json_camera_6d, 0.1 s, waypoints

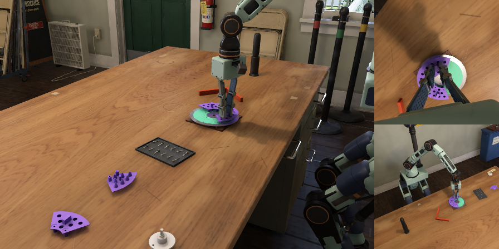R 129 -46 1184, -1 90 43, -80 25 -55, 15. Base. Camera 509, 1 -91 -42
{"arm": {"position": [0.129, -0.046, 1.184], "rotation": [0.601, 0.349, -0.719, -0.799, 0.253, -0.546], "gripper": 0.015}, "base": [0.000, 0.000, 0.000]}

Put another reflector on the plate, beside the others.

{"arm": {"position": [0.129, -0.052, 1.182], "rotation": [0.601, 0.343, -0.722, -0.799, 0.260, -0.542], "gripper": 0.015}, "base": [0.000, 0.000, 0.000]}
